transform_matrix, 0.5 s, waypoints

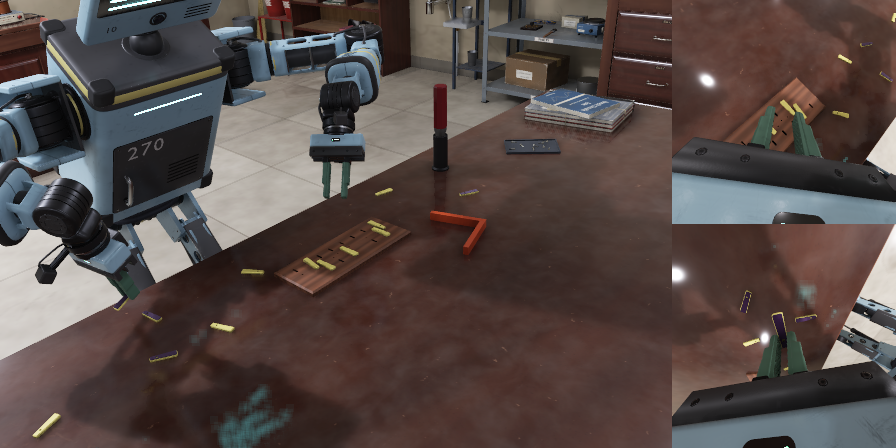R 481 -308 121, -7 31 -95, -97 -22 0, 10. L 548 140 157, 39 -52 -76, -80 -60 0, 26. Base. Camera 1442 -632 731, -67 57 -48, 68 73 -8
right matrix: 0.211 -0.975 -0.074 0.481 -0.923 -0.223 0.314 -0.308 -0.322 0.002 -0.947 0.121; gripper: 0.010
left matrix: 0.456 -0.800 0.390 0.548 -0.607 -0.600 -0.521 0.140 0.651 0.001 -0.759 0.157; gripper: 0.026
base: 0.000 0.000 0.000

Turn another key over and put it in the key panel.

right matrix: 0.097 -0.991 -0.093 0.508 -0.714 -0.134 0.687 -0.198 -0.693 0.000 -0.721 0.163; gripper: 0.000
left matrix: 0.121 -0.960 0.251 0.551 -0.393 -0.278 -0.877 0.101 0.912 0.007 -0.411 0.184
